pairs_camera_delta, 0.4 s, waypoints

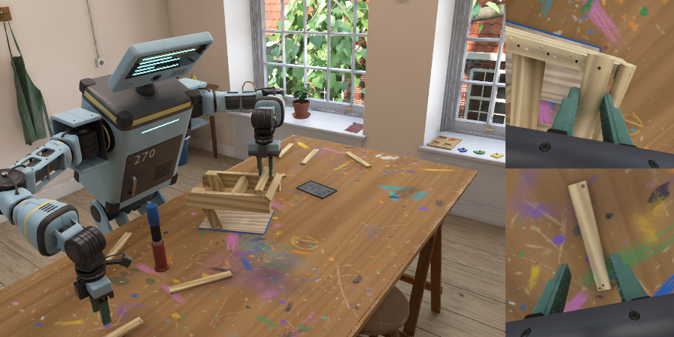R -386 368 1145, 4 90 43, 65 31 -70, 50. L 48 15 1654, 6 91 41, 98 3 -22, 27. Base. Camera 868, -6 -91 -40

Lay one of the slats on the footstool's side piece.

R: position x=+0 y=+11 z=+1 rotation rx=-1.4 ry=-0.4 rz=-1.3 | L: position x=+0 y=+0 z=+0 grip=-26
